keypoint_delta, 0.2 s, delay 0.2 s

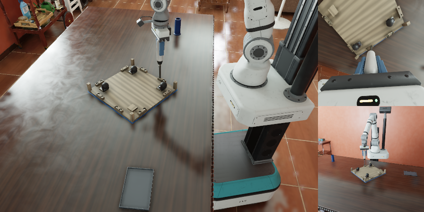R 6 598 1012, 0 100 -1, -32 0 95, 30. Base. Camera 776, 0 68 73, 100 0 0

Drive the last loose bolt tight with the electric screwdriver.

R500505501490500528509499471 B500500500
